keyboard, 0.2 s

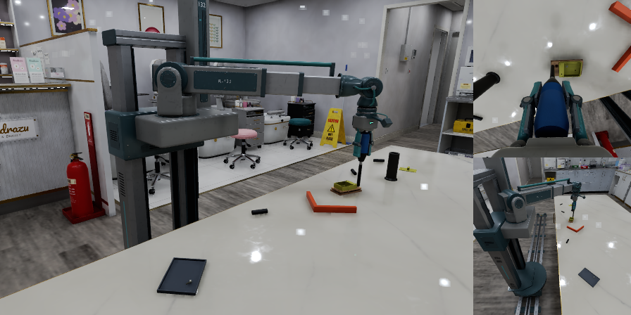R 452 278 1090, 1 100 0, -91 1 -40, 36. Base. Camera 425, 0 27 96, 100 0 0

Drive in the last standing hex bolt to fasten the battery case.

> d1 f4 x17
